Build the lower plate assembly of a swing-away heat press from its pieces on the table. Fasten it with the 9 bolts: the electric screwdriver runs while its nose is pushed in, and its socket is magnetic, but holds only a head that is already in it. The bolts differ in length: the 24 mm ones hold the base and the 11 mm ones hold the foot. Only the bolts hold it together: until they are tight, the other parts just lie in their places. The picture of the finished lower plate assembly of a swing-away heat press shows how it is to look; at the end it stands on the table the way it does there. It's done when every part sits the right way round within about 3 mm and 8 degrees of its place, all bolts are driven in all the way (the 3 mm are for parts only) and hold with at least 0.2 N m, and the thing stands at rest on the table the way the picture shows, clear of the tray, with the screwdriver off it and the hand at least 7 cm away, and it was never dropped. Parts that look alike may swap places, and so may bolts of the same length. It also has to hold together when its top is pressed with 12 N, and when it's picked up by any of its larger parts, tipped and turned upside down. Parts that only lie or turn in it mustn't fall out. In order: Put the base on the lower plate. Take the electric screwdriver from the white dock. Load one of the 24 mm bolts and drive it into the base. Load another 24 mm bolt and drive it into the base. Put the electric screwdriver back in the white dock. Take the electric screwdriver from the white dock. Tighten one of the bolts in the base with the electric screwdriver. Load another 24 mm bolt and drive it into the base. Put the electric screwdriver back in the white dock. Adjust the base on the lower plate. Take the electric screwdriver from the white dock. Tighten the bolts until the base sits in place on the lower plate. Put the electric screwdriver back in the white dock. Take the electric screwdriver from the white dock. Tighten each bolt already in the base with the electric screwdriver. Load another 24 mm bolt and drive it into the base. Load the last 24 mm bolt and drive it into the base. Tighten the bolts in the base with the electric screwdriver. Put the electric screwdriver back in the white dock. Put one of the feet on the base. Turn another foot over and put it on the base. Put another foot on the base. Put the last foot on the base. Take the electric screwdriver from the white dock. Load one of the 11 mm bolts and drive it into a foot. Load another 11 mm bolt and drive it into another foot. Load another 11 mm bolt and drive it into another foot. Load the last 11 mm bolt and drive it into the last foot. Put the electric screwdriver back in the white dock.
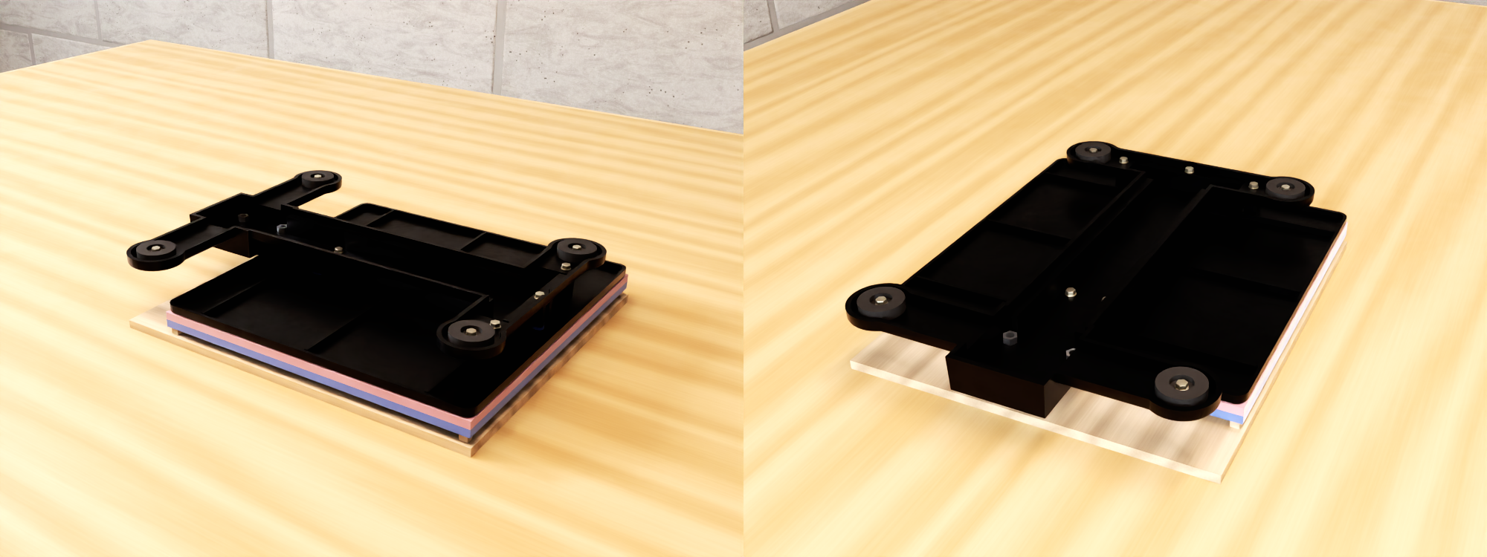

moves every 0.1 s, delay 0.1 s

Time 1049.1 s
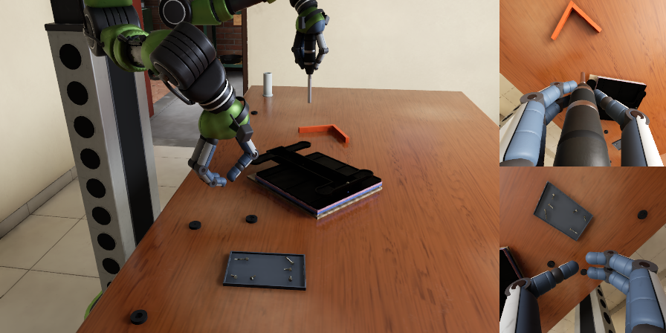C525 R485584416496600496417495444009t500486630i512513631m488513631e425526480 L541562551504600498563496422020t500521645i512483646m488483646e447526586

L510506437499517498500
L510506437499516498500
L509507437499515498500
L509507436499514498500
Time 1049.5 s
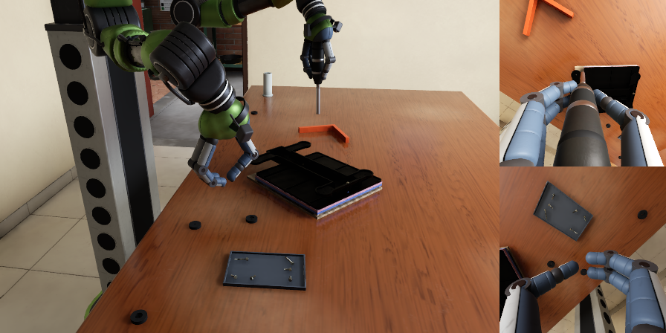C525 R485584416496600496417495444009t500486630i512513631m488513631e425526480 L544564532506600497548495412020t500521645i512483646m488483646e457526583

L509507436499513499500
L509506437499512499500
L510506437499511500500
L510506437500511500500
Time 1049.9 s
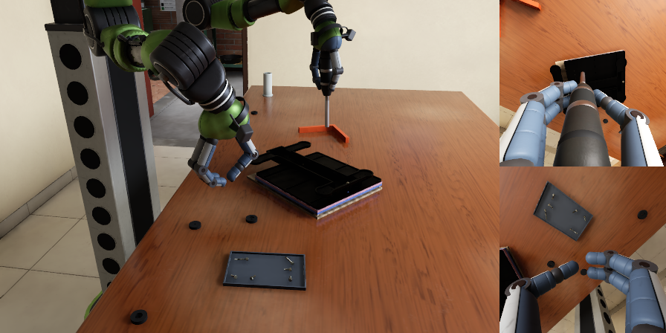C525 R485584416497600496417495444009t500486630i512513631m488513631e425526480 L547567512506600496535494406020t500521645i512483646m488483646e467526576

L511506437501510501500
L510506438501510501500
L509506439502509502500
L508507443502508502500
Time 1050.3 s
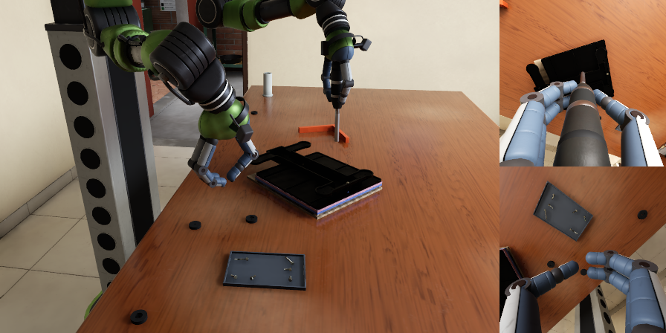C525 R485584416496600496417495444009t500486630i512513631m488513631e425526480 L551570493505600497524496403020t500521645i512483646m488483646e479522565

L507509448502506502500
L506513458502505502500
L505516469502504502500
L503519481
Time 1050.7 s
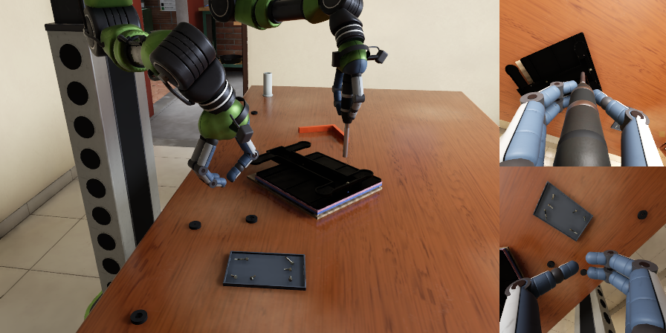C525 R485584416497600496417495444009t500486630i512513631m488513631e425526480 L553573477502600500518500402020t500521645i512484646m488483646e487516553

L501519490
L500517496
L500512499
L500507501
